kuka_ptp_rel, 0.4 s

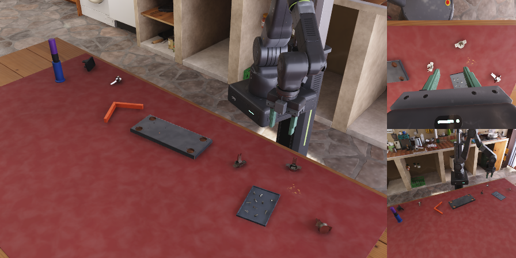R joints -66 28 97 0 55 44, 290 363 190, 0 0 -100, -39 92 0, 58. Torso joints 438. Base. Camera 1085 1167 971, -40 -70 -59, -87 50 0

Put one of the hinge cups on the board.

PTP_REL {A1 -6.42, A2 5.98, A3 3.27, A4 0.03, A5 -8.89, A6 -5.46}
GRIP(36.9)
